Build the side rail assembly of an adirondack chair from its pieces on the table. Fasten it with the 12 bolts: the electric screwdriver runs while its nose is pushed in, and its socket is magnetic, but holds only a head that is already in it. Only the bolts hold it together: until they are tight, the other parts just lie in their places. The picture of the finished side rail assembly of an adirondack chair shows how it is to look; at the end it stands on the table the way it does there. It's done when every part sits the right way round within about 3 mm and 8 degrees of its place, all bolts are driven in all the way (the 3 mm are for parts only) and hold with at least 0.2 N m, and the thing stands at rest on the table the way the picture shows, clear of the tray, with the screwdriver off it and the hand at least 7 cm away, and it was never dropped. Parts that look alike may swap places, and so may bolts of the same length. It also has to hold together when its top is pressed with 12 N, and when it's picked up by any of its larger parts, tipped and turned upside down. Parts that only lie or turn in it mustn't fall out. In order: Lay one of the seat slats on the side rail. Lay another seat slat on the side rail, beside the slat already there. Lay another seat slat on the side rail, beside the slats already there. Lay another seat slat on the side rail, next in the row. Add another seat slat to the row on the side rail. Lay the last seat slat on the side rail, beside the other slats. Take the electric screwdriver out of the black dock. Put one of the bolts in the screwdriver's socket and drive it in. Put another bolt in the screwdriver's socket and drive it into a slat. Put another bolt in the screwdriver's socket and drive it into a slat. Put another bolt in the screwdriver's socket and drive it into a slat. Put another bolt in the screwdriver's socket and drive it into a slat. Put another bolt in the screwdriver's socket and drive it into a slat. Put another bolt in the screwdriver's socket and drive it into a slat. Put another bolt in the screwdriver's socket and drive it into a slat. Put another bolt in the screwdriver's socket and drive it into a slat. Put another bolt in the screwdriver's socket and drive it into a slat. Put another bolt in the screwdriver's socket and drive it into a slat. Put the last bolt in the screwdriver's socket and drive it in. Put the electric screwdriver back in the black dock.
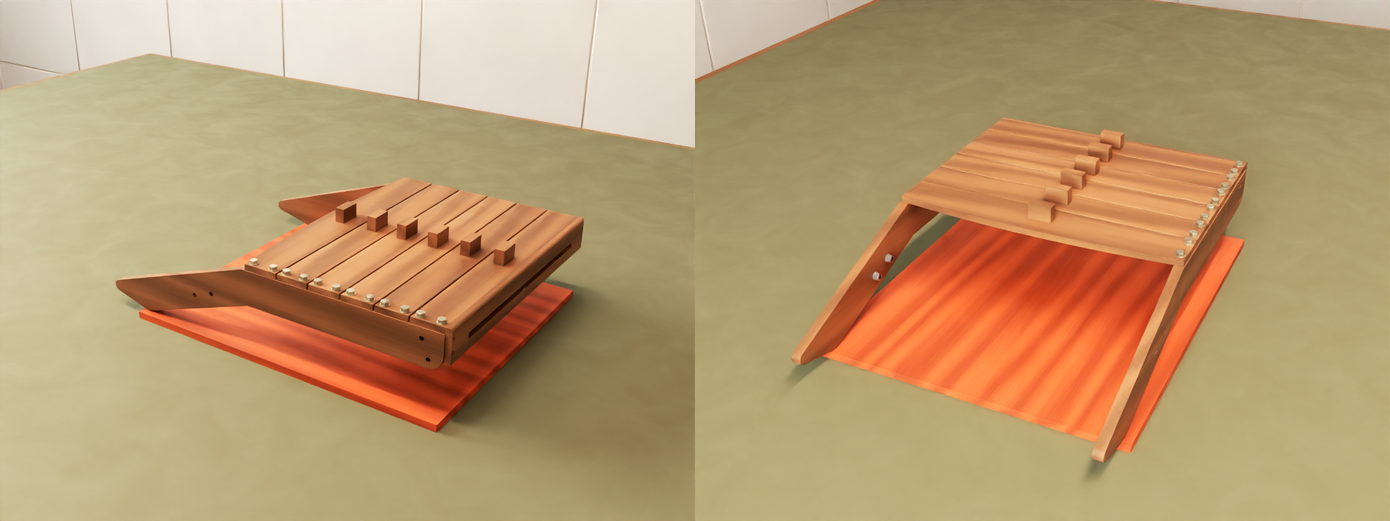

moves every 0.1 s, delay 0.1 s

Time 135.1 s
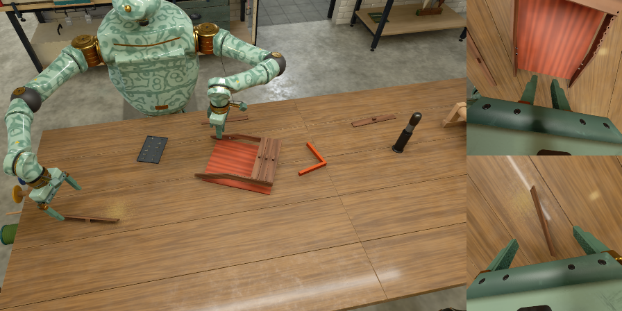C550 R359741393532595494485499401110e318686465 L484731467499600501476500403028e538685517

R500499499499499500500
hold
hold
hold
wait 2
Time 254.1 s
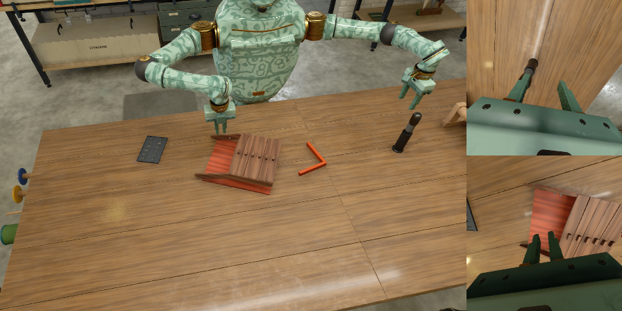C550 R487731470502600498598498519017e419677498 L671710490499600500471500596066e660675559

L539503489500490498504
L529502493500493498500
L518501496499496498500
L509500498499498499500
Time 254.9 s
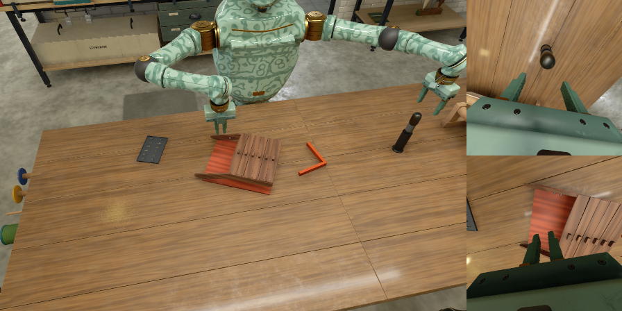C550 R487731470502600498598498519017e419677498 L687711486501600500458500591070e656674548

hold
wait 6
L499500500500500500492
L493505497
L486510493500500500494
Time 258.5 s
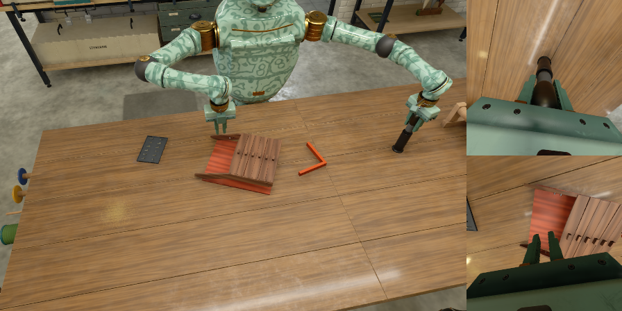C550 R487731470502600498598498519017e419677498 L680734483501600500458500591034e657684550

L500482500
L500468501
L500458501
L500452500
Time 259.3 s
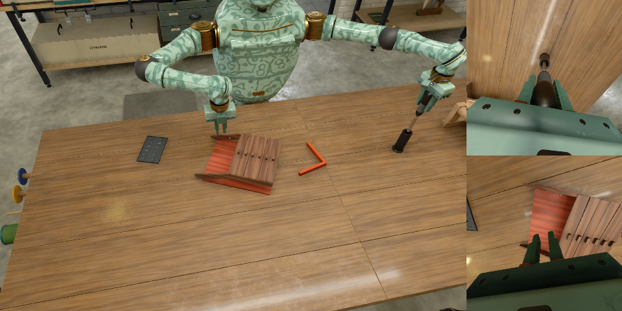C550 R487731470502600498598498519017e419677498 L678705481500600499470501595034e655673546

L477485491500542500500
L474492489500544500500
L473496489500544500500e495498492
L473498488500544500500
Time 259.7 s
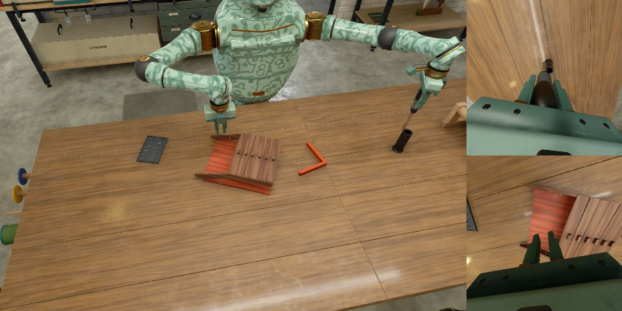C550 R487731470502600498598498519017e419677498 L668699476500600499533501594034e653670542

L473498488500544500500e494497491
L473500488500544500500
L473500487500545500500e493500489
L473500488500545500500e492498489
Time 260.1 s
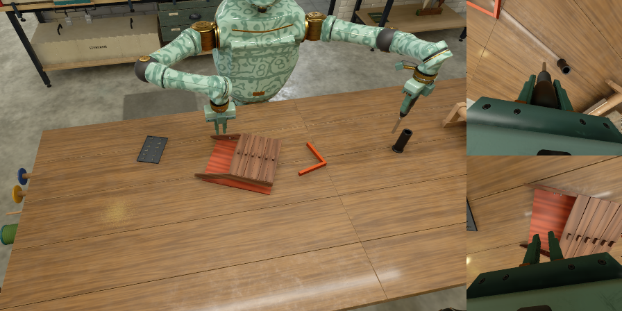C550 R487731470502600498598498519017e419677498 L656699469500600499585501552034e650670539

L473499488500544500500
L472499488500544500500e490500487
L472501488500544500500
L472501488500544500500e489500488
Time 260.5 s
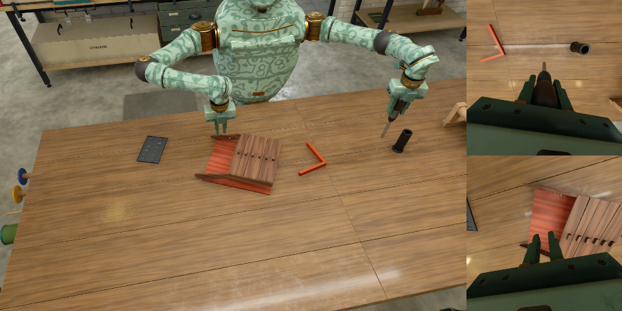C550 R487731470502600498598498519017e419677498 L642700463499600499599500486034e646670533

L472501489500545500500
L473501489500545500500e488501487
L474502488500544501500e487500487
L474501488500544501500
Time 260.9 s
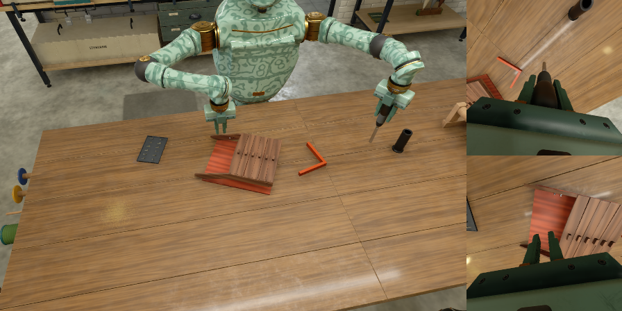C550 R487731470502600498598498519017e419677498 L629701457499600500567501426034e641671527

L473499490499544500500e485501487
L473502490499545500500
L474501488499545500500e484500487
L474502488500544500500
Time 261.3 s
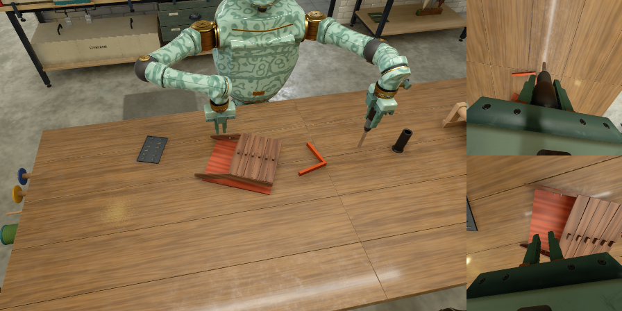C550 R487731470502600498598498519017e419677498 L616702453498600501505501400034e634672521

L473499489500544500500e480499486
L472500489499545500500
L473501488499544500500e479502488
L475502490500540500500
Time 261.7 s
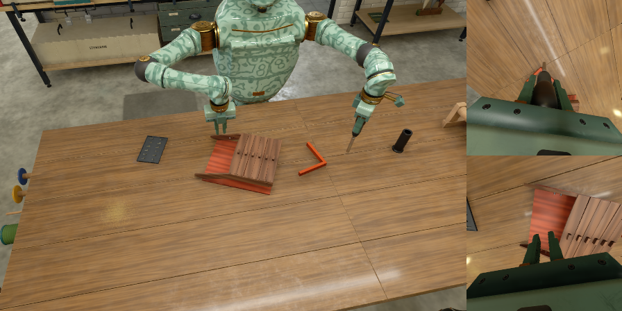C550 R487731470502600498598498519017e419677498 L604703449499600501440500420034e625672515

L478500491499535500500
L484500493499526500500e486501494
L490500496500517500500
L494498498500511500500
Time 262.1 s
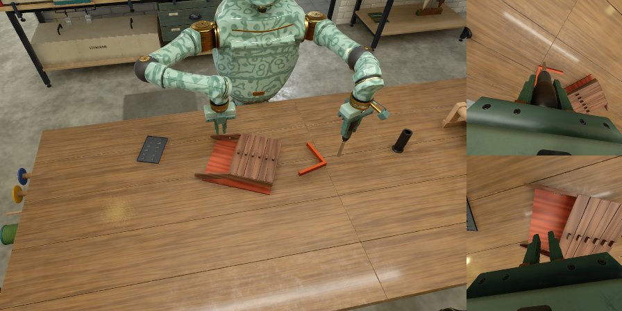C550 R486731470502600498598498519017e419677498 L596704446500600501410500456034e616673510

L496498498499508500500
L497498499499505500500
L499499500
hold
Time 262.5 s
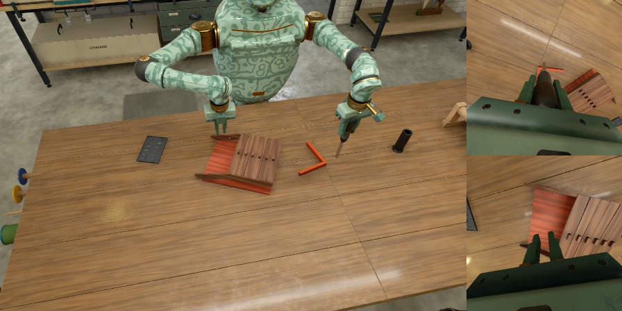C550 R487731470502600498598498519017e419677498 L595704445500600501406500465034e614673509

hold
hold
B500498496
B501492484
L498498501 B502484467
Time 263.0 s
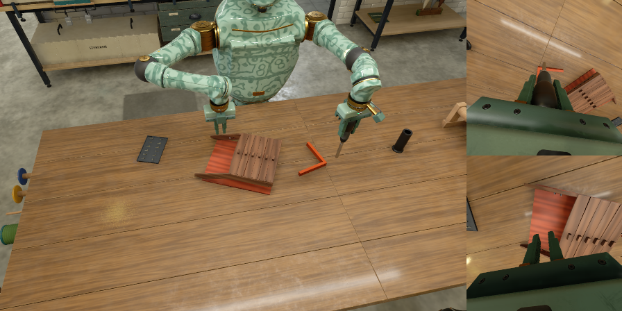C550 R486731470502600498598498519017e418677499 L594704445500600501406500466034e613674509

B503477452
B504472443
B503471441
B503473445
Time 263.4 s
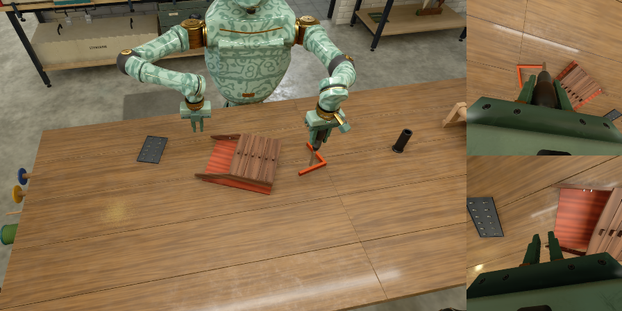C550 R460731473502600498600498505017e397677511 L563704433500600501402500479034e591674494

B503478456
B502486472
hold
hold
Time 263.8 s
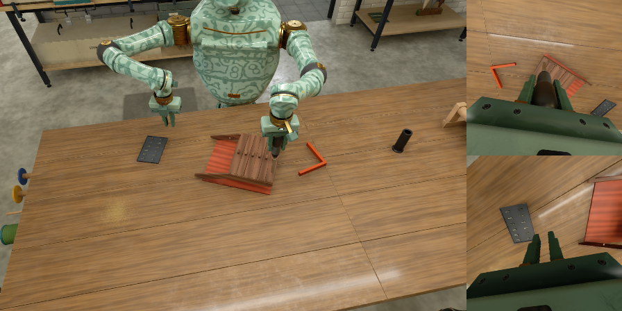C550 R435731480502600498600497492017e378677526 L533704427501600501400501491034e568673483

hold
hold
hold
hold
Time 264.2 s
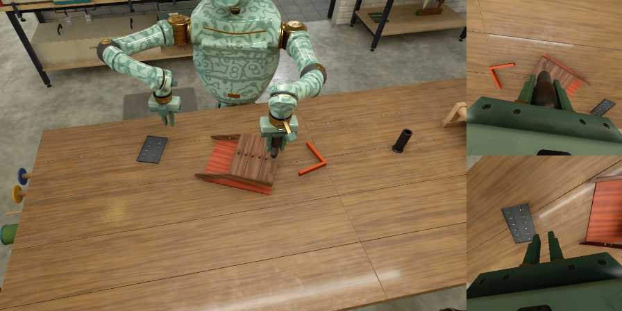C550 R434731480502600498600498492017e377677526 L532704427500600501400500492034e568674483

hold
hold
hold
hold
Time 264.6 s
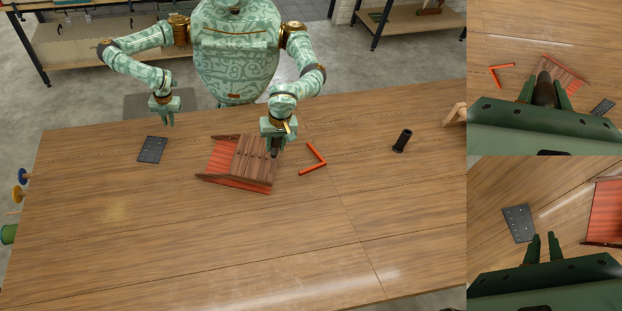C550 R434731480502600498600498492017e377677526 L532704427500600501400500492034e568674483

hold
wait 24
R496502501500500500503
R489507501
R479513501500501500493
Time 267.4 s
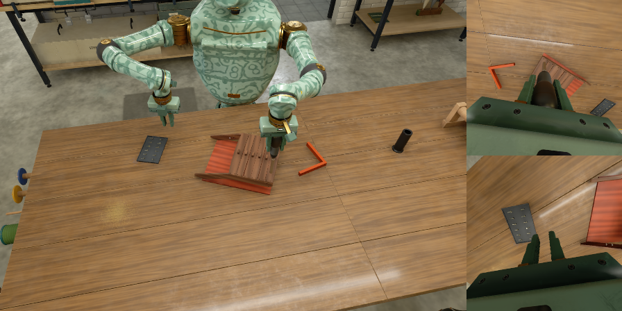C550 R433732480502600498600498492020e377677527 L532704427500600501400500492034e568674483

R470519502500502500500
R465522502500502500493
R465522501500502500500
R471518501
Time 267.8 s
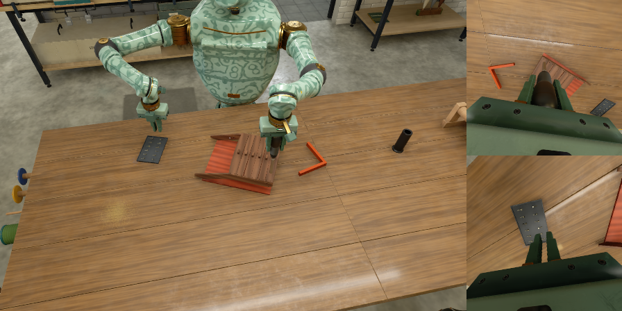C550 R420741480502600498599498489010e372680534 L532704427500600501400500492034e568674483

R479512501499501500500
R488507500
hold
hold
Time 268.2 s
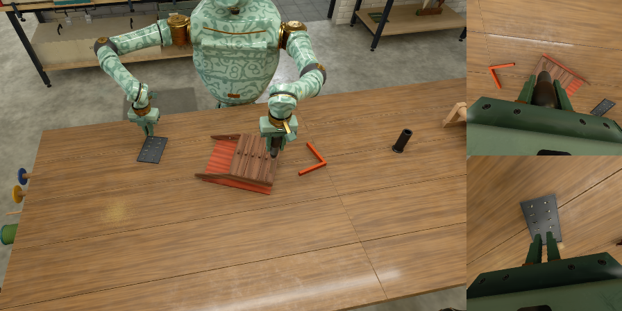C550 R412746480502600497599497488010e369682540 L532704427500600501400500492034e568674483

hold
R500499501
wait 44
R500499501500501500500
R501501501500507500500
R501503501500514500500
